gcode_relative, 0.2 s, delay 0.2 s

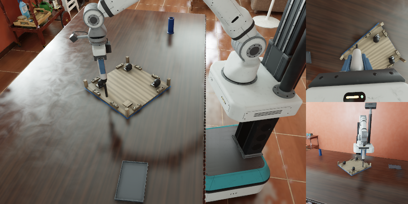R 678 -18 198, 1 0 -100, 4 -100 0, 30. Base. Camera 612 829 776, -13 -72 -68, -99 17 0

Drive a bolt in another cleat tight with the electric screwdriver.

G91 G1 X-5.3 Y5.6 Z-4.8 A-0.1 B-0.1 C1.8 S0.0
